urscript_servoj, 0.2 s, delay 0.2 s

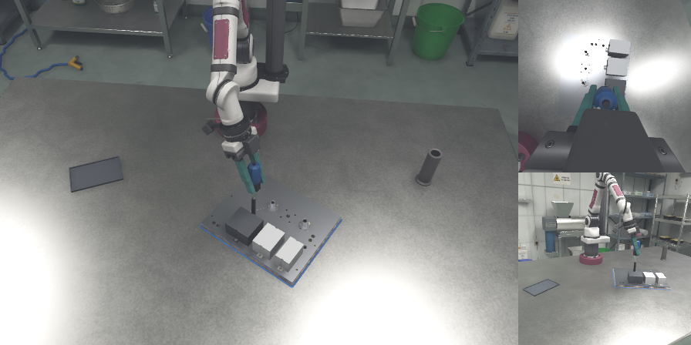R joints -3 16 117 18 43 -90, 387 91 173, 21 30 -93, 87 -49 4, 30. Camera 1034 167 965, -65 -7 -76, -10 99 0
servoj([-0.0544, 0.2828, 2.0433, 0.3115, 0.7469, -1.5792])
rq_move(158)

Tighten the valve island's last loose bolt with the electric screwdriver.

servoj([-0.0563, 0.2911, 2.0561, 0.3316, 0.7137, -1.5850])
rq_move(253)
